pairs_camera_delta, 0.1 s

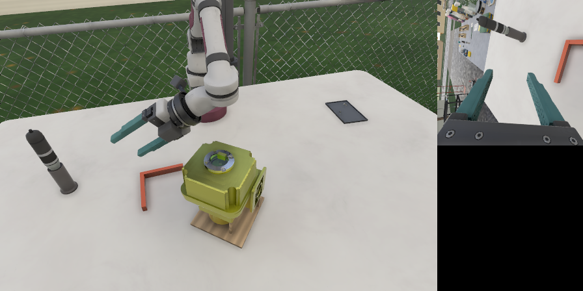R -194 -2 537, -82 43 38, 55 43 71, 60. Camera 561, -4 -76 -65

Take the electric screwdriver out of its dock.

position x=-31 y=+2 z=+11 rotation rx=-11.5 ry=+13.5 rz=+6.2
